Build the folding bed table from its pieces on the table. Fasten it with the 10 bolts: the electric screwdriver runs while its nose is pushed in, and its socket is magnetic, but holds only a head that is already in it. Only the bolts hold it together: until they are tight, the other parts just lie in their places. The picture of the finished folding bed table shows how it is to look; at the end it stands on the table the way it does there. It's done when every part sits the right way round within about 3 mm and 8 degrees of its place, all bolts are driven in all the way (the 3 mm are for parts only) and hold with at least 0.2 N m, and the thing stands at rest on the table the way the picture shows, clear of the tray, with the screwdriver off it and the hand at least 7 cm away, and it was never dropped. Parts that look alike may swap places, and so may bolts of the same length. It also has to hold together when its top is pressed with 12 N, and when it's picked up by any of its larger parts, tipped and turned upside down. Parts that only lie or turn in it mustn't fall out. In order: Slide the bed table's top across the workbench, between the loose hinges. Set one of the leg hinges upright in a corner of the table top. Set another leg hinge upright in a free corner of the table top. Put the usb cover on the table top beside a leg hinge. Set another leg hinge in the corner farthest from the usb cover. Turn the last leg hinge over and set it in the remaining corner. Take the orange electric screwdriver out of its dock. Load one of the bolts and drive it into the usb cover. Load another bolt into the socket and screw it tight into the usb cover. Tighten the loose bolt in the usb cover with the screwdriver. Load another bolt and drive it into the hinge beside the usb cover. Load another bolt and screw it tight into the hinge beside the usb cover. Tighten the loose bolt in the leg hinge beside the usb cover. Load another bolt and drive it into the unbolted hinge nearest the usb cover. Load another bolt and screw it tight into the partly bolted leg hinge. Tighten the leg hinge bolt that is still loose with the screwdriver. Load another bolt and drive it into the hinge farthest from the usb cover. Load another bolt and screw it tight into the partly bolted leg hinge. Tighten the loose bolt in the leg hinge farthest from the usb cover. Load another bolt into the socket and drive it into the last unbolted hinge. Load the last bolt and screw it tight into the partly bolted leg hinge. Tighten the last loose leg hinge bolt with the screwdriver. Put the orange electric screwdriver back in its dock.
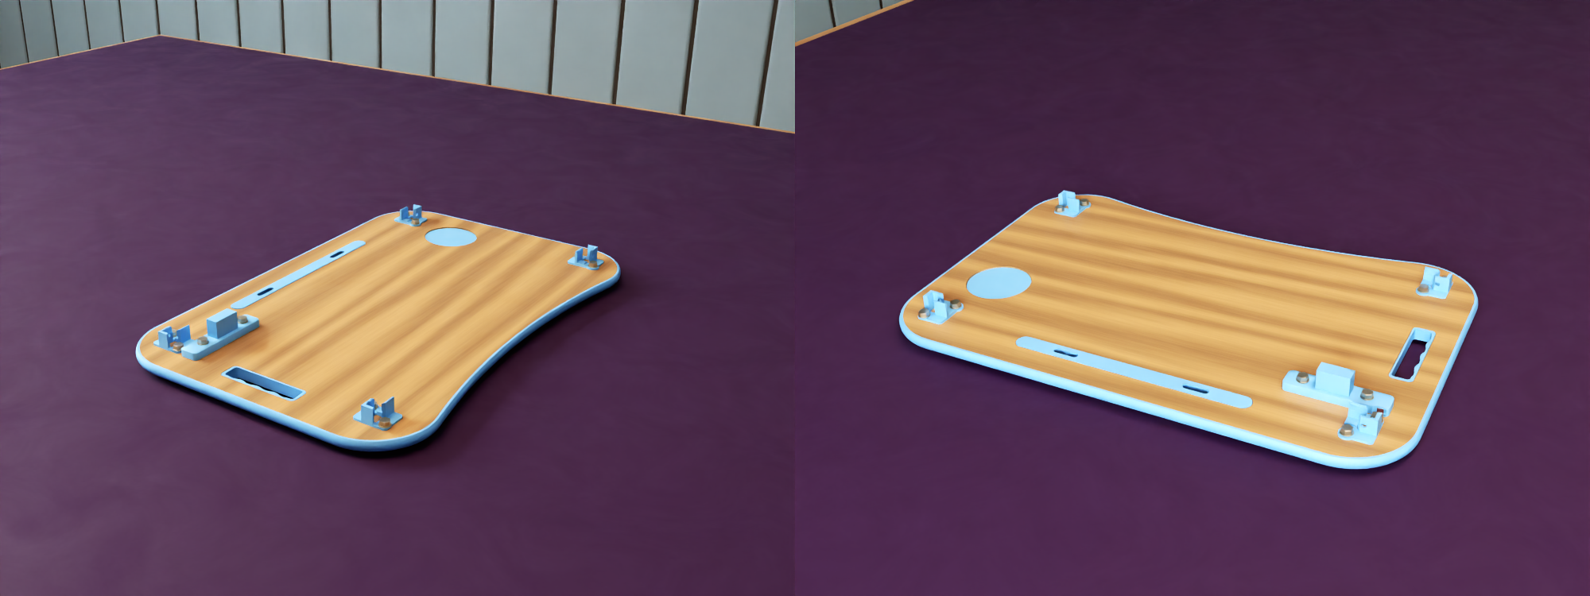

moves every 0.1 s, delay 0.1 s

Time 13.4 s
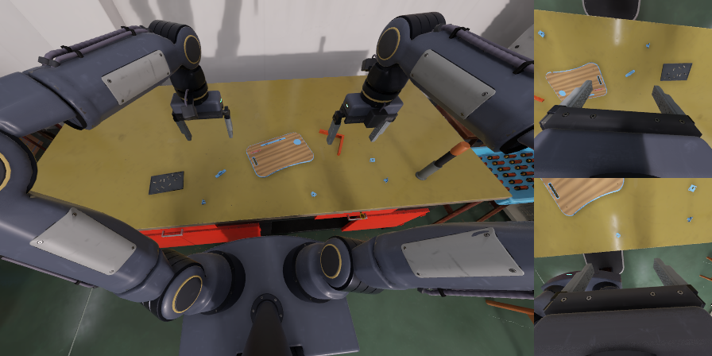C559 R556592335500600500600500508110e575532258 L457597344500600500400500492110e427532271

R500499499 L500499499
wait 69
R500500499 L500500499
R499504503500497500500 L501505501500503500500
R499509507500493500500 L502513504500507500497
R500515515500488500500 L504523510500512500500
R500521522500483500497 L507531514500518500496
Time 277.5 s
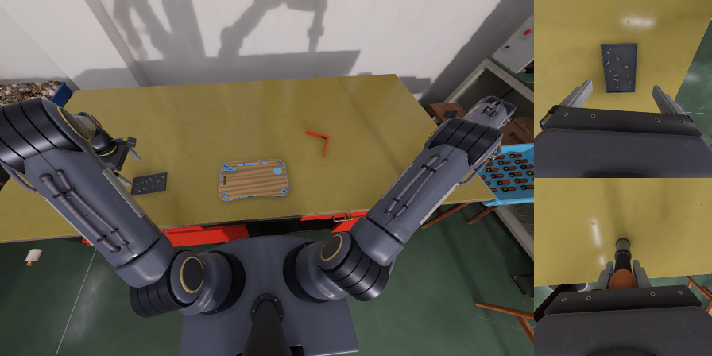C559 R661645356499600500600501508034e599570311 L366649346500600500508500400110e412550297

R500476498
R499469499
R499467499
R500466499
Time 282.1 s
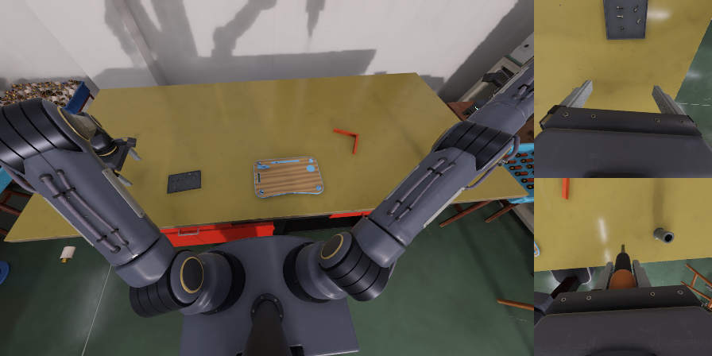C559 R660613356500600500600500508034e600569308 L367649346500600500508500400110e412550297

R476497498 L527500502
R467497496 L538501503
R456497495 L548500504
R449498495 L553499503
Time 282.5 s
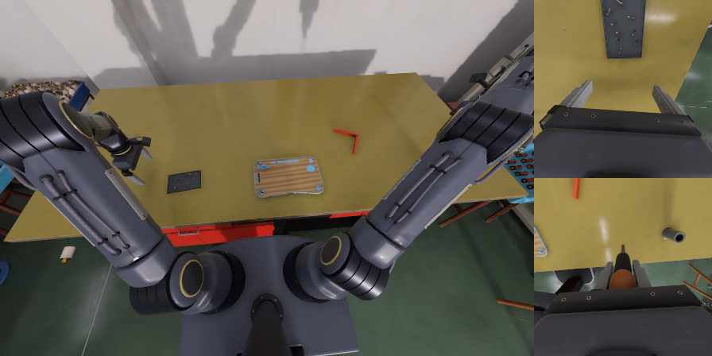C559 R647613356500600500600500508034e588552303 L383650348500600500508500400110e420545295

R446497496 L553499503
R447497497 L545499504500500499500
R448497498 L532500503
R447498497 L521500502
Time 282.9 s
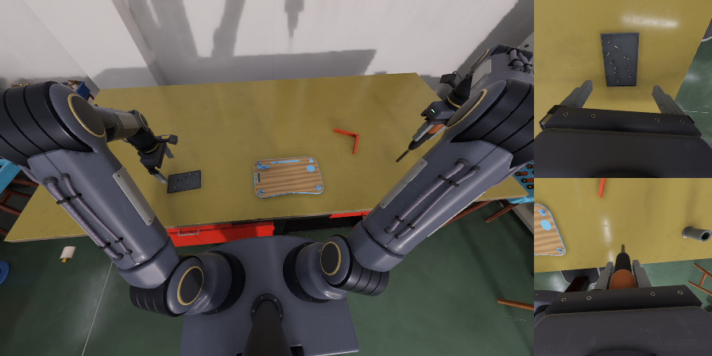C559 R623612355500600500600500508034e577540293 L403649350500600500508500400110e428541294

R448498496 L510500500
R448498496
R446498497
R446498497
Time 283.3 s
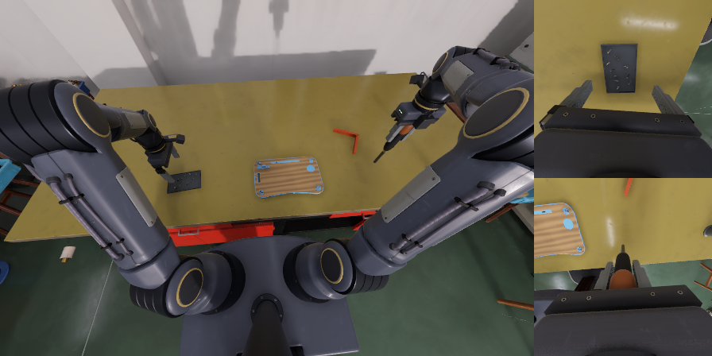C559 R600612354500600500600500508034e572534283 L406649350500600500508500400110e429541294

R448498498
R447499498
R448500498
R449499498
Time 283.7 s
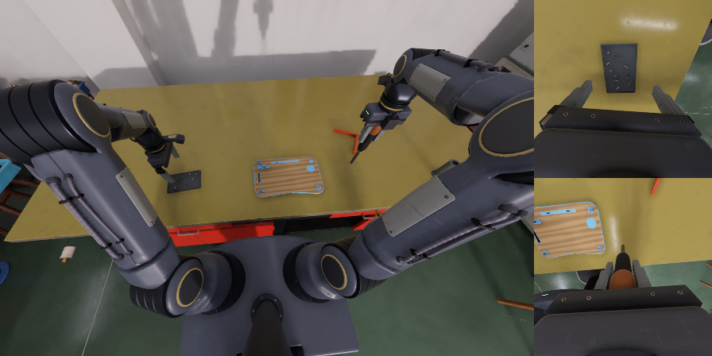C559 R577613353500600500600500508034e570532278 L406650350500600500508500400110e429541294

R448498498
R447498499
R448499499
R448499498
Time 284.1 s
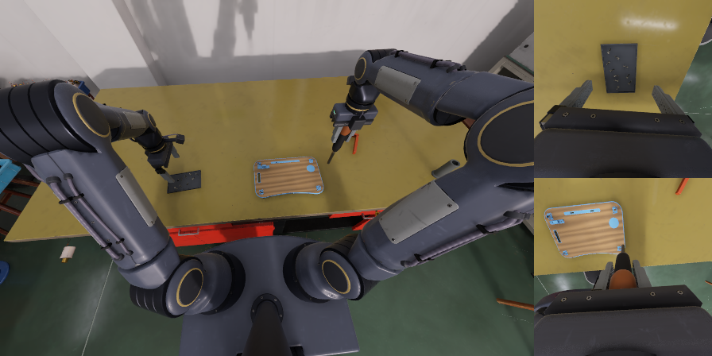C559 R554613353500600500600500508034e566531279 L406650350500600500508500400110e429541294

R449499497e483498507
R448499496
R453498497
R462498498
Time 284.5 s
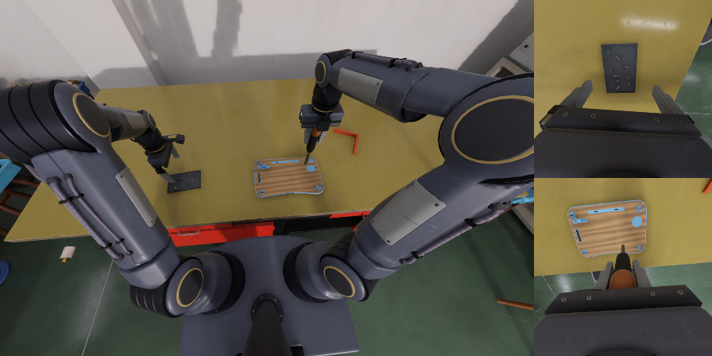C559 R533613353500600500600500508034e559531282 L406650350500600500508500400110e429541294

R472498498
R482499497
R492499498
hold
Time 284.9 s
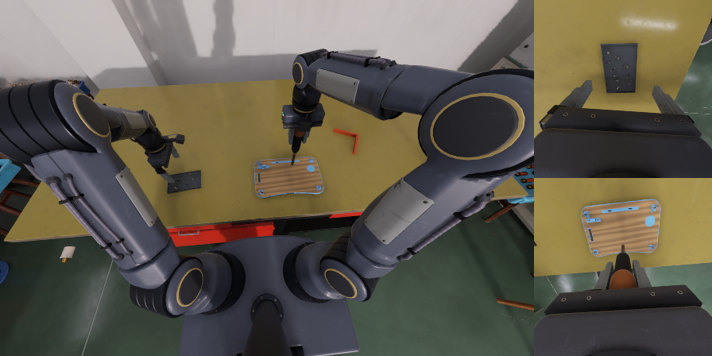C559 R524613352500600500600500508034e556531284 L406650350500600500508500400110e429541294

hold
R500498499
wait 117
L501499499500501500471
L501501499500504500500
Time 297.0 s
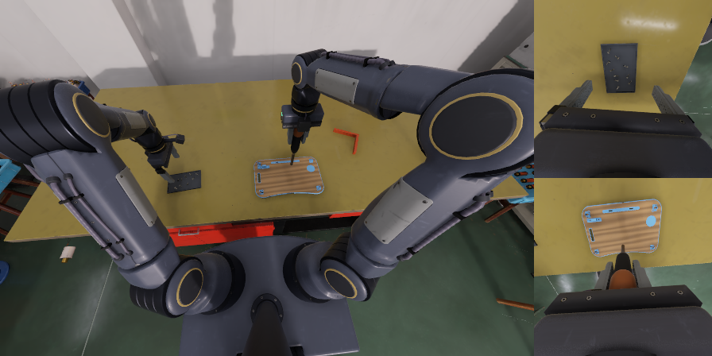C559 R523613352500600500600500508034e556531284 L406650350501600500508500400110e429541294

L500503500501509500460
L501506500501516500460
L501508499500522500460
L502510499500528500500
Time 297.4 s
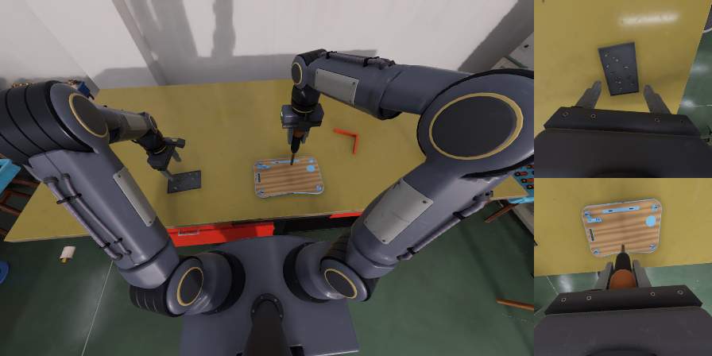C559 R523613352500600500600500508034e556531284 L406652350501600500484500401063e427542295

L502511499500532500474
L502511499500533500500
L503512500500533500485
L503512500500534500500
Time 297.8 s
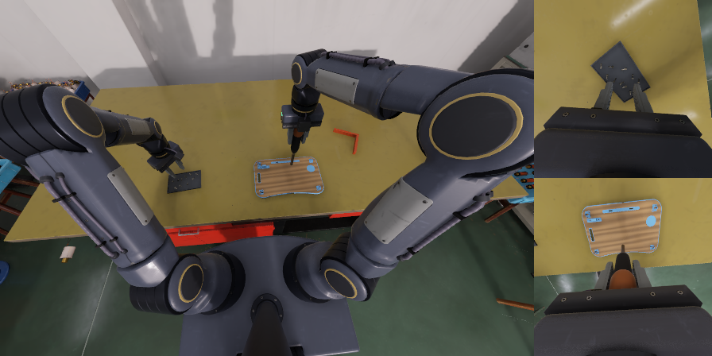C559 R523613352500600500600500508034e556531284 L407658350501600500440500420023e423544296

L502511499501534500486
L502511499501534500500
L502512500500533500500
L502513500500534500500
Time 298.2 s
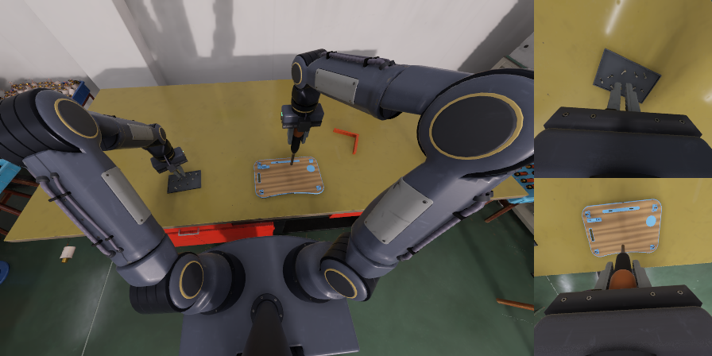C559 R523613352500600500600500508034e556531284 L408663350501600500408501461008e418547298

L502512500500533500500
L502510500500528500500
L501508500500523500500
L501506499500517500500
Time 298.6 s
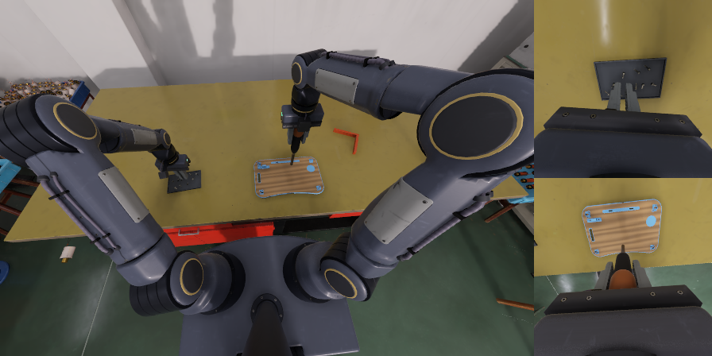C559 R523613352500600500600500508034e556531284 L409668351501600499400501503008e415551299

L501504499501511500500
hold
L500499499500501500500
hold
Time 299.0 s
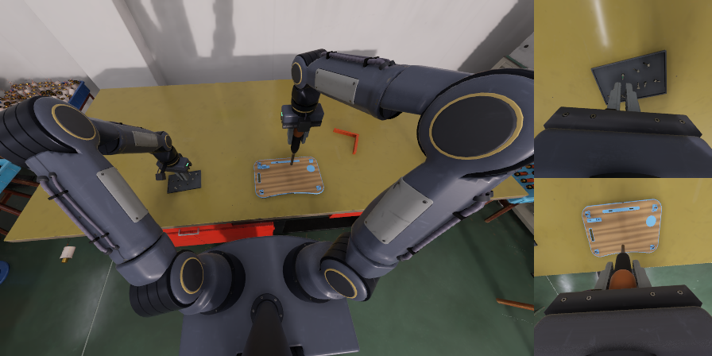C559 R523613352500600500600500508034e556531284 L409669351501600500401501514008e414551300

hold
hold
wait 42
L501505500500502500500
L501511500500505500500
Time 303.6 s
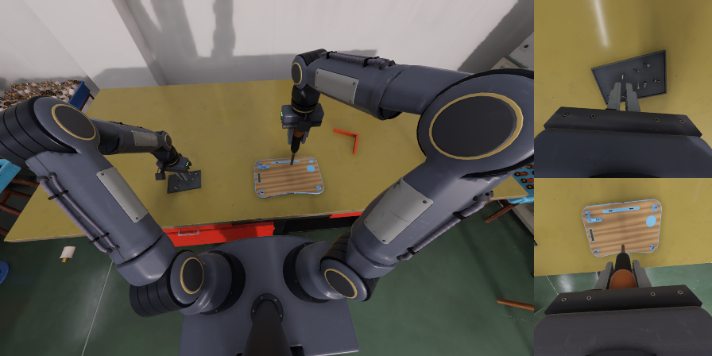C559 R523613352500600500600500508034e556531284 L409670351501600500401501515008e413552300

L501516500500506500500
L501518500500506500500
L501514499
L500507499
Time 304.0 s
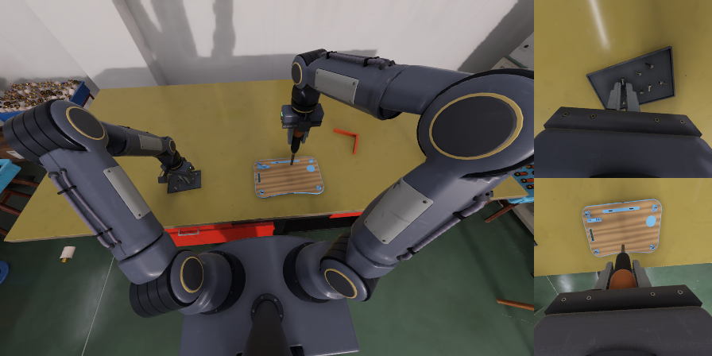C559 R523613352500600500600500508034e556531284 L409678351501600499403501522008e412556304

L500503499
hold
hold
L500501499500501500503
L500501499500501500503
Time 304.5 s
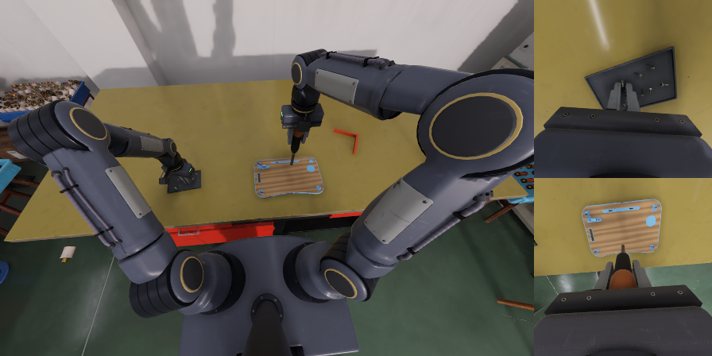C559 R523613352500600500600500508034e555531284 L409678351501600499403501523008e412557305

L500501499500500500503
L501501499500500500503
L500501499500500501496
hold
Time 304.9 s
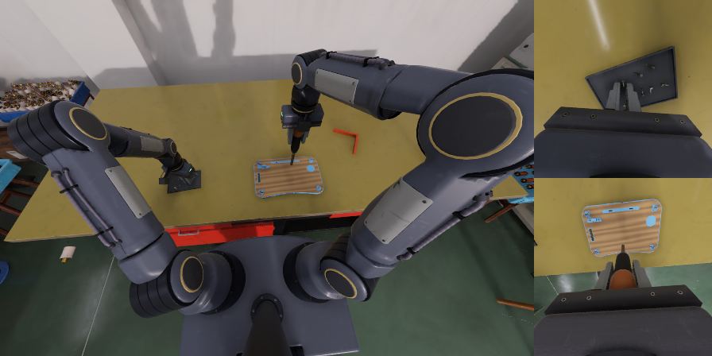C559 R523613352500600500600500508034e555531284 L409678351501600499403501523011e412556305

hold
hold
hold
hold
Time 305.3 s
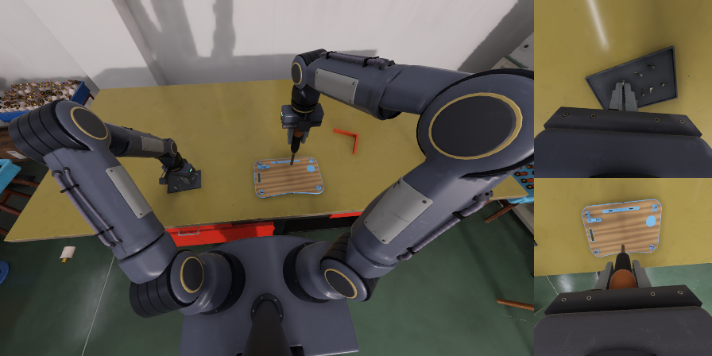C559 R523613352500600500600500508034e555531284 L409678351500600500403500523003e413556305

L500501498
L499501496
L499501494
hold
L500501497500499500495
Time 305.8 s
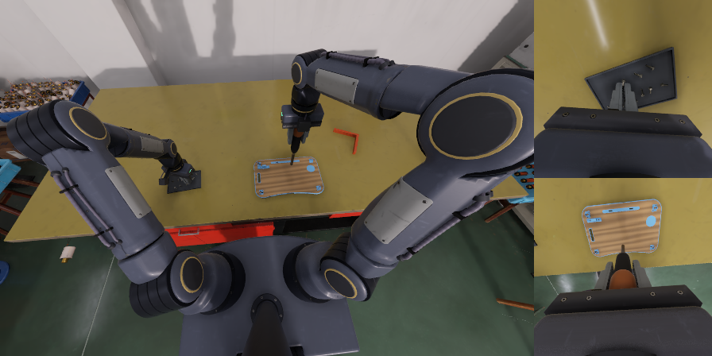C559 R523613352500600500600500508034e556531284 L409678350500600500403500523003e412556304

hold
hold
hold
hold
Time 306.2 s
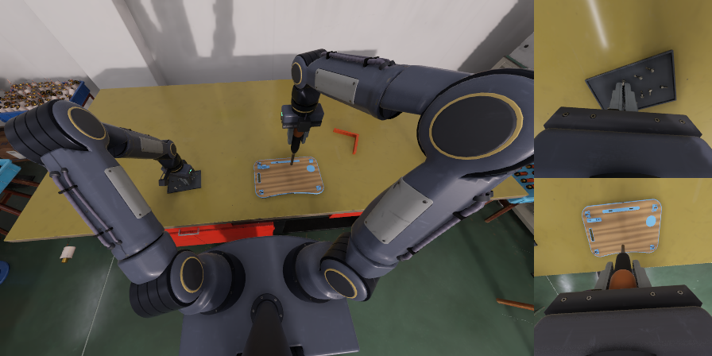C559 R523613352500600500600500508034e556531284 L409678350500600500403500523002e412556304

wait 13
L500500499500500500509
L501496499
L501491499
L504485500500497500500
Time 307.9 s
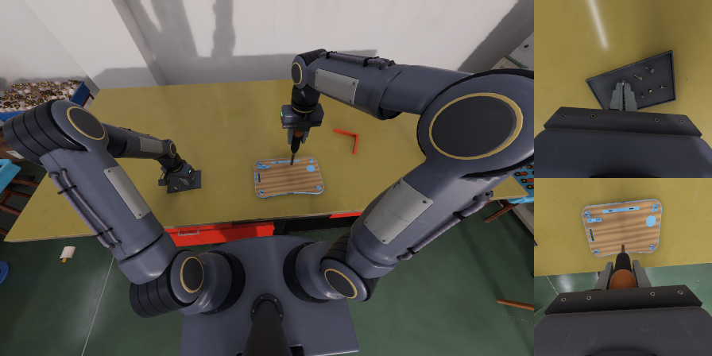C559 R523613352500600500600500508034e556531284 L409677349500600500403500523002e413555303

L509482499500493500500
L517482499500487500500
L526485499500481500509
L535490499500475500500
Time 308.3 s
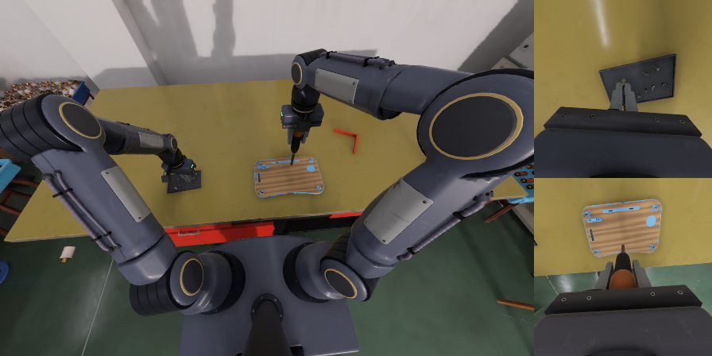C559 R523613352500600500600500508034e556531284 L416670350500600500400500504003e418550300

L541493499500470500500
L544495499500467500500
L544496499499467499500
L543495500498469498500
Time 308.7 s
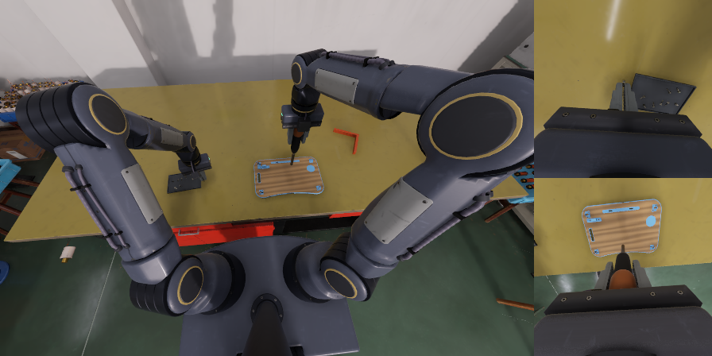C559 R523613352500600500600500508034e555531284 L434667349501600499410500457003e432546302

L544495499495470496500
L546496498491473492500
L547495498488476487500
L548494498485479482500
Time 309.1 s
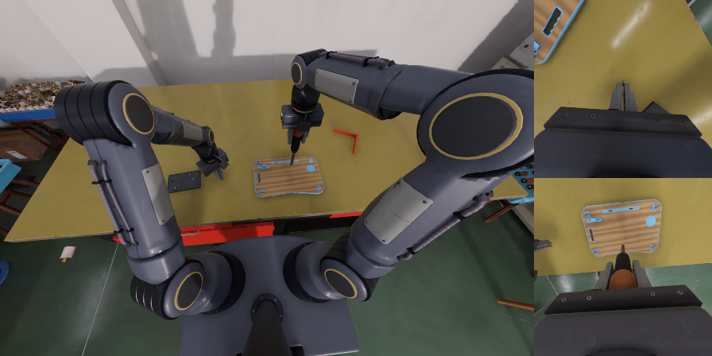C559 R523613352500600500600500508034e555531284 L454665349513599489434500425003e440548305

L549493498484482478500
L549493498485483475500
L548492498487483474500
L548492499489483473500
